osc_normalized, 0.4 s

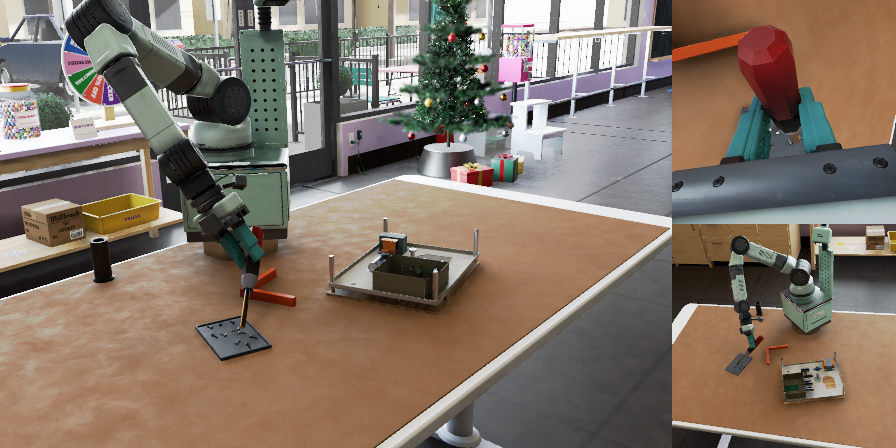R 411 58 123, 14 53 -84, 47 71 52, 31. Camera 1654 177 572, -95 4 -30, 5 100 -2

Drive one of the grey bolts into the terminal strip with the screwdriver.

[-0.095, -0.116, -0.098, -0.205, -0.186, 0.333, 1.00]
